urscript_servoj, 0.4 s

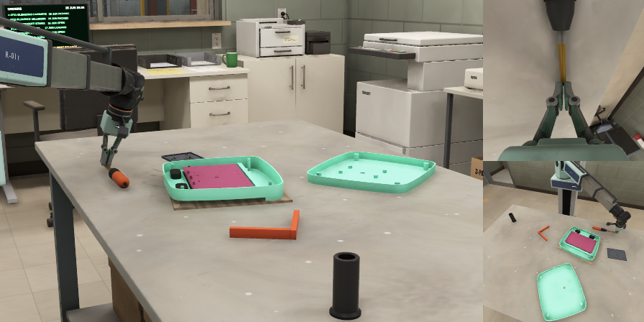R joints -50 78 165 165 19 -79 -41, 483 636 28, -26 21 -94, -96 1 27, 2. Torso joints 675. Base. Camera 56 -1239 473, 40 89 -23, 91 -41 -1
servoj([-0.8792, 1.3631, 0.165, 0.165, 0.3309, -1.3794, -0.7232])
rq_move(251)
set_torso([0.675])
set_base([0.000, 0.000, 0.0000])

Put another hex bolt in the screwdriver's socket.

servoj([-0.9124, 1.3675, 0.157, 0.157, 0.2311, -1.2924, -0.6930])
rq_move(255)
set_base([0.000, 0.000, 0.0003])
